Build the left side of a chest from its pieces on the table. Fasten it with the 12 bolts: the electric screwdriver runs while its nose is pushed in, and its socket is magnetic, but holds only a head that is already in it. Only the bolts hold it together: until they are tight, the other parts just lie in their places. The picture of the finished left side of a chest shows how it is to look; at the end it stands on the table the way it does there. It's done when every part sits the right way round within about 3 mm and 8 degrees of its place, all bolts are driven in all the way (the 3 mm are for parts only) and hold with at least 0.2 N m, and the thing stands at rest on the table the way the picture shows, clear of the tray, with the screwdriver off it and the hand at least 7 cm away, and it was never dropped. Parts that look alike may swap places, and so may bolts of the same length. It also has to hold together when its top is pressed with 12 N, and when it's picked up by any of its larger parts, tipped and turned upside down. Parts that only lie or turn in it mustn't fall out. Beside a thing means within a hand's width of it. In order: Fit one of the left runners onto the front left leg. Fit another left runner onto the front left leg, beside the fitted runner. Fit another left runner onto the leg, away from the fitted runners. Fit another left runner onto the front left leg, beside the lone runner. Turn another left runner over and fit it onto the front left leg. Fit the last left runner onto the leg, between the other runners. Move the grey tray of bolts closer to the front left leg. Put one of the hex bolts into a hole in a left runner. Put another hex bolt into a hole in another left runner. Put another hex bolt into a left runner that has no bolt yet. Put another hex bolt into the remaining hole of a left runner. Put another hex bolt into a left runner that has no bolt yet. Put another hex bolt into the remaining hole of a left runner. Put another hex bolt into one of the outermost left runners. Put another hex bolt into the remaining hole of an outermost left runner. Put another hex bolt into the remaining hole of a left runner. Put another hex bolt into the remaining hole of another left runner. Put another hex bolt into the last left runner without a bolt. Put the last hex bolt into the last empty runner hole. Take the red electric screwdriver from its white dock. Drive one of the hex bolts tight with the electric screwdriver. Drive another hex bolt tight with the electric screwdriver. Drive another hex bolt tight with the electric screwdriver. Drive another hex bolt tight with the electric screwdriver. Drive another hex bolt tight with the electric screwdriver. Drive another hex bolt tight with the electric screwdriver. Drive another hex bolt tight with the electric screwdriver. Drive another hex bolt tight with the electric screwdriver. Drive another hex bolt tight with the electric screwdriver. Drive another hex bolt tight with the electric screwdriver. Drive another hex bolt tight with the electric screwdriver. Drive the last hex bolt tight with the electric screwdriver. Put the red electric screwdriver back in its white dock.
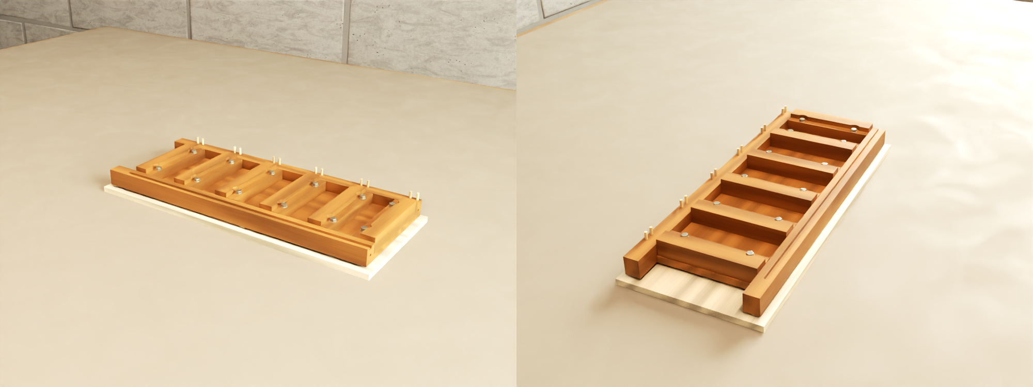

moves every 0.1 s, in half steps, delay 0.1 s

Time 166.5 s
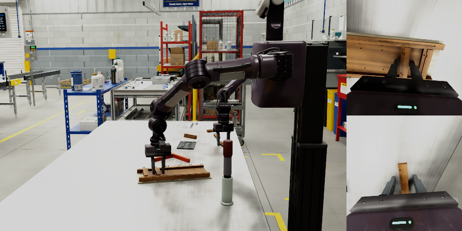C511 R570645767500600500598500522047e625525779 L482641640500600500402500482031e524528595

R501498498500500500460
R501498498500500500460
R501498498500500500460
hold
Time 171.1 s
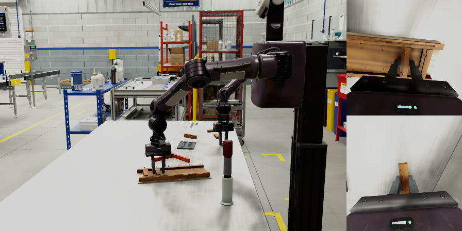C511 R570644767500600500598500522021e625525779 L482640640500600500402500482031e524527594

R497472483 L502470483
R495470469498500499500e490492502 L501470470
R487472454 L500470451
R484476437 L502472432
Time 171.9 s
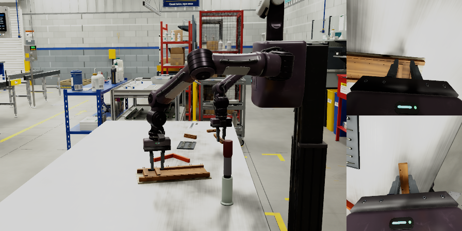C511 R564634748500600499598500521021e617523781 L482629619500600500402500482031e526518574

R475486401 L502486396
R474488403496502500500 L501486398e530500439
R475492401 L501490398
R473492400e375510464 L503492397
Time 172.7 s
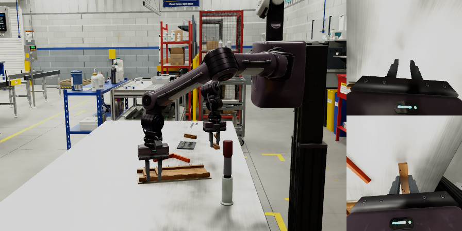C511 R550630704501600496598500520021e569526770 L481624573500600500402500482031e540517547

R472494406497500501500 L504498400
R474496407497500501500 L504502404
R477498406e436512417 L504502419
R477500406497502501500e441504411 L504500437
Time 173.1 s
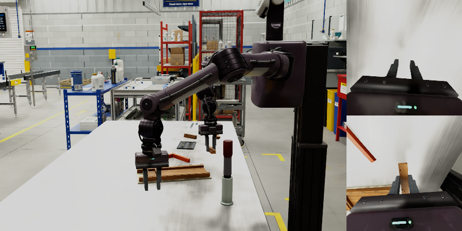C511 R543629682502600494598500519021e550531754 L481624550500600500402500482031e546517541

R475500405496502500500 L504498455
R475502410 L502496472
R479508421
R481514435497500501500 L503496499
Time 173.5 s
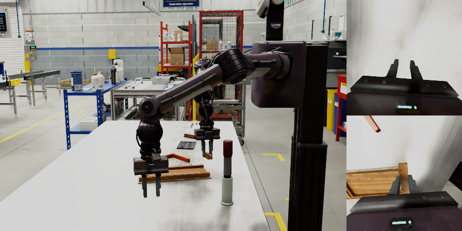C511 R538630663502600492598499519021e539533735 L481625540500600500402500482031e547518539

R487516454e488510452
R491514469
R495510487
R499510497
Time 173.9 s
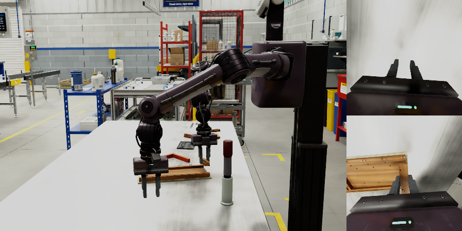C511 R533633649502600491598500519021e536535724 L481625539500600500402500482031e547518539

hold
hold
hold
hold
hold
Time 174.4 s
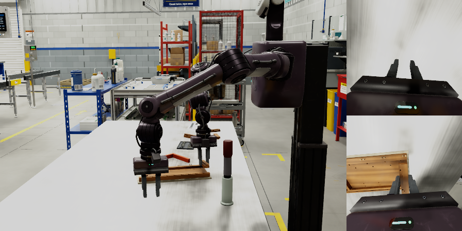C511 R533635649502600491598500519021e536536723 L481624539500600500402500482031e547518539

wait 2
R501500503
R501506503
R504510502
R504508502
R504508502
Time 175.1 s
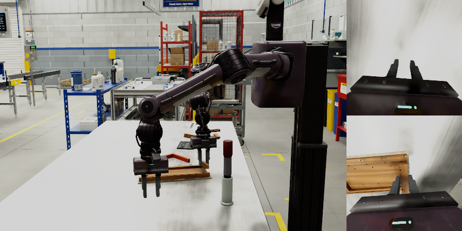C511 R533636649502600491598500519021e536537723 L481625539500600500402500482031e547518539

R503508504
R503506504
R500502504
R500502504
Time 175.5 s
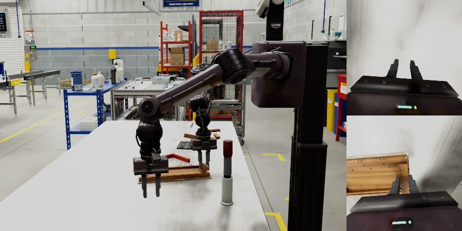C511 R533638649502600491598500519021e536538723 L481625539500600500402500482031e547518539

R502502505504502502500
R502502505507500504500
R501502503510500503500
R501502503508500502500
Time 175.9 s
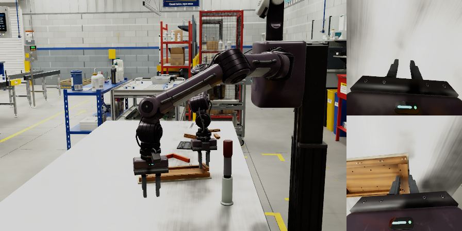C511 R533639650501600494598500518021e536538722 L481625539500600500402500482031e547518539

R501504503506500501500
R501506503506500501500
R504508502
R504508500
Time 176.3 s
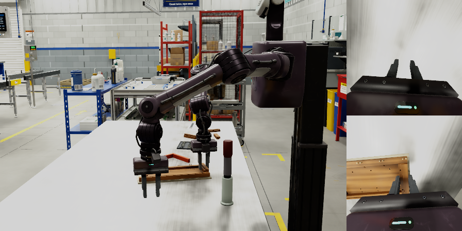C511 R533640650500600500598500518021e535539717 L481625539500600500402500482031e547518539

R502508501
R502506501
hold
hold
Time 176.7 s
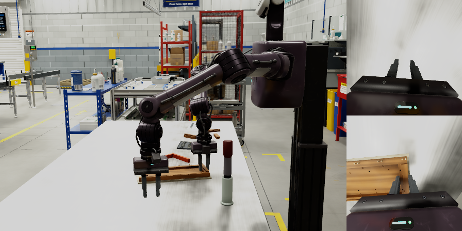C511 R533641650500600500598500518021e535539716 L481624539500600500402500482031e547517539

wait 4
R502502501500500500514
R502502501500500500510
hold
hold
hold
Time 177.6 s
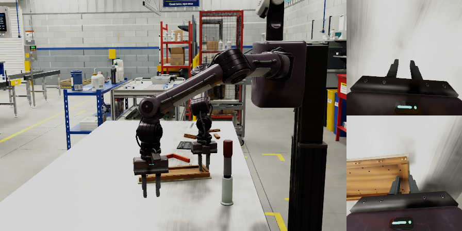C511 R533642650500600500598500518029e535540716 L481625539500600500402500482031e547518539

hold
hold
hold
hold
R501500503
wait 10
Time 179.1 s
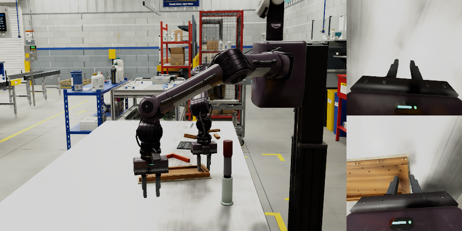C511 R533642650500600500598500518031e536540716 L481625539500600500402500482031e547518539

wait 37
R502496501
R503492499
R502484501
R502478505
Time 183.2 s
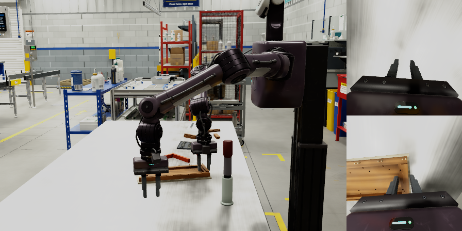C511 R533641650500600500598500518031e535539716 L481625539500600500402500482031e547518539

R500474518
R501470530
R499470548
R496476567500502500500e510474561
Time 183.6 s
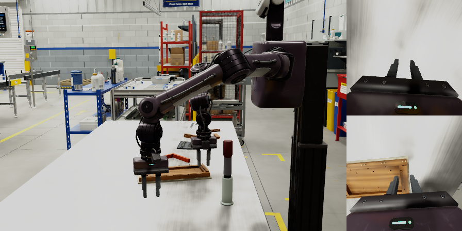C511 R533636653500600500598500518031e535536720 L481625539500600500402500482031e547518539

R495482584
R494488595500502500500
R496490600
R497488601500502500540e541474585
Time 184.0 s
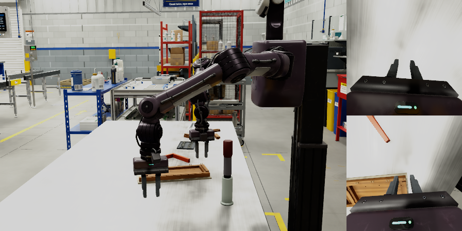C511 R531631671500600500599500517031e540531737 L481625539500600500402500482031e547517540

R497488603500502500540
R494488604500502500540
R493490606500502500540
R496492605500502500540
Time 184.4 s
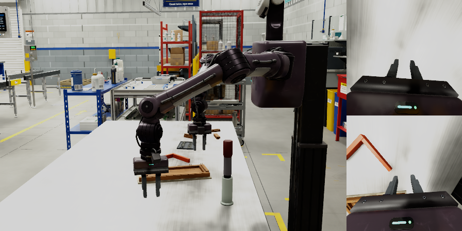C511 R530629693500600500599500515042e552526756 L481624539500600500402500482031e547517539

R497490606500502500540e564480556
R498490604500502500539
R497492603
R497494603
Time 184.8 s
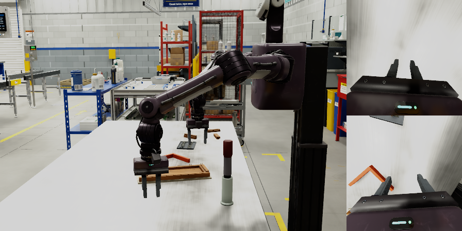C511 R529627717500600499599501514071e568522770 L481625539500600500402500482031e548519539

R496496605501502498500e552490525
R496496605
R494494604502502501500
R497494603502502501500
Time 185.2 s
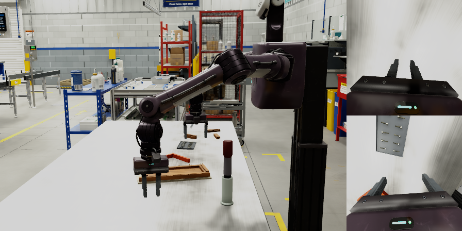C511 R528626740500600499599500513107e582521777 L481624539500600500402500482031e547518539

R493494601
R490498602500502500500e513494504
R490498602500504500500
R494498599
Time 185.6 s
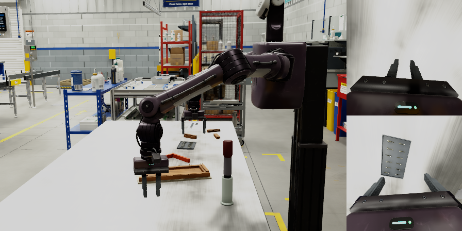C511 R527625760500600499599500512110e590521779 L481624539500600500402500482031e547518539

R496498598502502501500
R496496600
R496498600502502501500
R494498599
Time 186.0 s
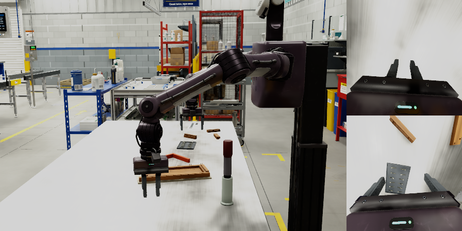C511 R525625785500600499599500510110e591521780 L481624539500600500402500482031e547518539

R492498598500502500500
R494500595
R495500582502502501500
R498500568
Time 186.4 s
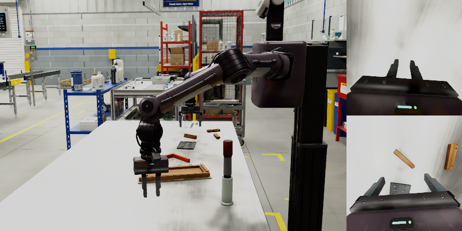C511 R524625808500600499600500509110e584522777 L481624539500600500402500482031e547518539

R500500547
R499498529
R500496513
hold
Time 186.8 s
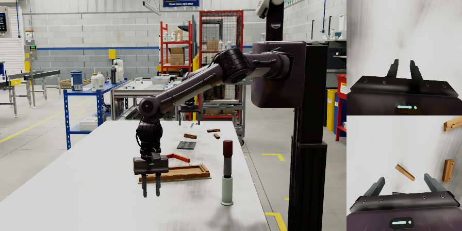C511 R523625819500600500600500508110e576525774 L481624539500600499402500482031e547518539

hold
hold
hold
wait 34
R504500497501494498500
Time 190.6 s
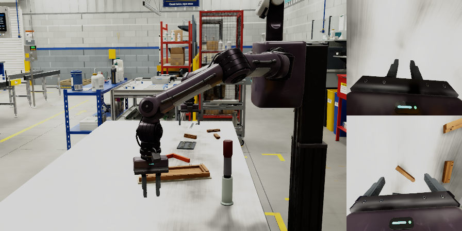C511 R523625820500600500600500508110e576525774 L481624539500600500402500482031e547518539

R504502497504484497500
R502502496504474495500
R503502495505464494500
R504506493506452492500e485512490
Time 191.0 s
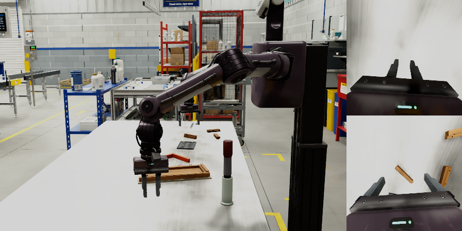C511 R523626820502600502598498520110e574525774 L481624539500600500402500482031e547518539

R503508495507446490500
R505510494506442487500
R504508493504440487500e481510489
R503506495505440485500
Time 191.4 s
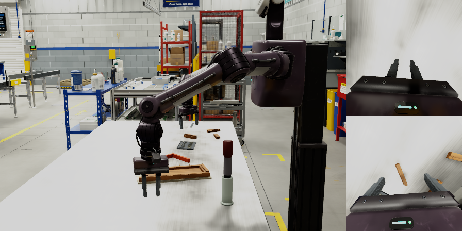C511 R523628818509599509578488561110e572526772 L481624539500600500402500482031e547517540

R504508493503442484500e479512488
R502506492503442484500
R503506495502442481500
R503506495501442480500e474514481
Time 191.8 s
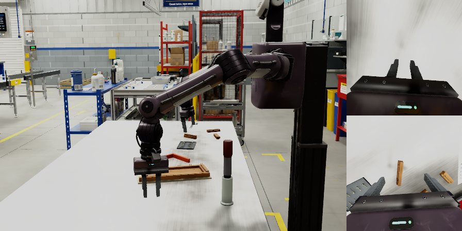C511 R523630817515597517541478589110e570528771 L481624539500600500402500482031e547518539

R504508493499442479500
R505508494499442479500
R504508493498442477500e475514479
R504506493497444474500
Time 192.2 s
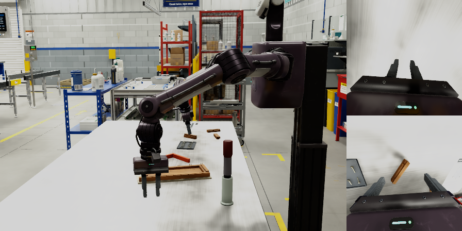C511 R523632817520595524500476597110e565529768 L481624539500600500402500482031e547518539

R505506494497444474500
R504506493494446475500e476520477
R503508495494448475500
R506512496494452475500
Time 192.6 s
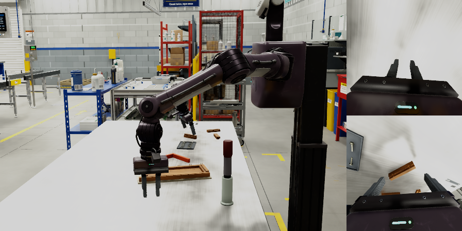C511 R524635815528591532450485585110e561532764 L481624539500600500402500482031e547518539

R504516495495460478500e476530471
R503522495497470483500
R503524495497478488500
R502524496498488495500
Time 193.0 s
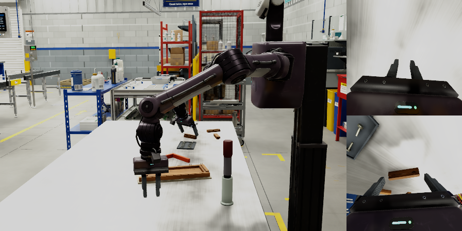C511 R524639815532587538426498568110e557537759 L481624539500600500402500482031e547518539

R504520497499496497500e489538472
R504514497
R504508500500500500460e494526479
R504502500501500503460
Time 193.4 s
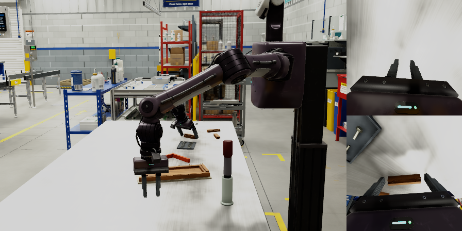C511 R523643814532587538424500565110e554543755 L481624539500600500402500482031e547518539

R505498498502500501460
R504496500500500500500
R504498497500500500460
R505498498500500500490
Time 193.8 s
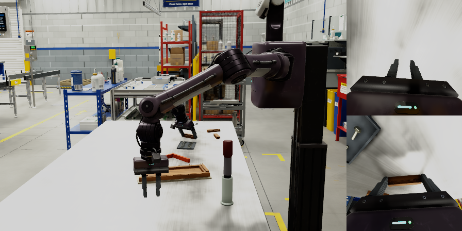C511 R523644815532587538424500565091e555544755 L481624539500600500402500482031e547518539

R504498497500500500490
R505498498500500500490
hold
hold
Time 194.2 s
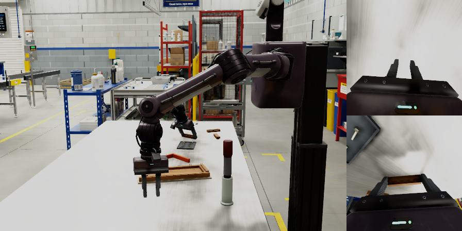C511 R523644815532587538424499565091e554544754 L481624539500600500402500482031e547518539

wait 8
R505496498
R505492498
R505486498
R504480495
R506478487497502505500
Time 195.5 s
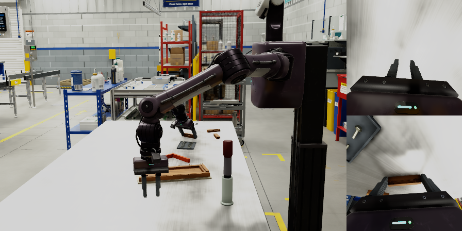C511 R523643815532587538424500565091e555542756 L481624539500600500402500482031e547518539

R507476477495504511500
R508478461490504520500
R507482444487506527500
R511488423481510535500
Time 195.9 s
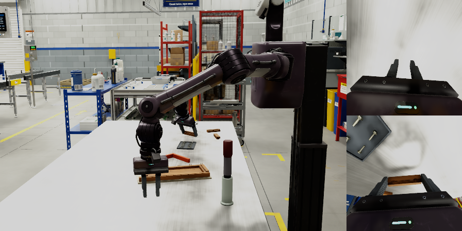C511 R524638809525590534425496566091e564532767 L481624539500600500402500482031e547518539

R513490404477512542500
R512492397475512546500
R511496392473512547500
R511500392470512548500
